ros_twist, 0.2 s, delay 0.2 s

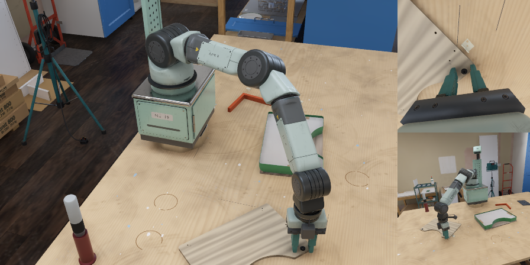R 509 -398 780, 0 0 -100, 96 28 0, 32. Camera 557 -1236 1749, -30 76 -58, 94 34 -5

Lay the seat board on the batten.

twist: {linear: {x: 0.003, y: 0.004, z: 0.022}, angular: {x: -0.07, y: -0.07, z: 0.00}}
gripper: {position: 0.000}
